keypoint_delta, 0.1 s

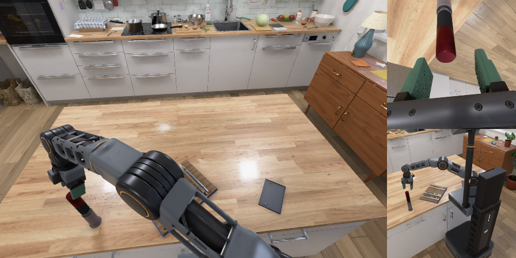R -393 557 322, -15 97 -20, 78 -1 -62, 62. Base. Camera 829, 0 68 73, 100 0 0

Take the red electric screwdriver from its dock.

R483504492496498500495499499 B500500500
